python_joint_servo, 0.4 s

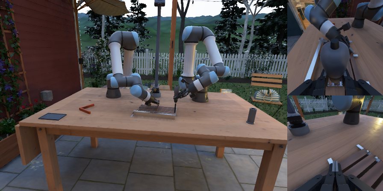R joints 22 28 114 101 43 41, 329 23 46, -68 52 -52, 61 80 1, 0. L joints -12 1 133 109 38 -121, 431 166 134, -11 -82 -57, -99 13 0, 29. Camera 1563 51 470, -95 -11 -28, -12 99 1
right.servo_j([0.384, 0.480, 1.985, 1.771, 0.750, 0.715])
right.gripper.move(0.000)
left.servo_j([-0.204, 0.021, 2.329, 1.908, 0.672, -2.117])
left.gripper.move(0.029)

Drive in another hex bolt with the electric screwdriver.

right.servo_j([0.386, 0.484, 1.988, 1.783, 0.754, 0.723])
left.servo_j([-0.204, 0.025, 2.333, 1.918, 0.672, -2.117])
left.gripper.move(0.000)
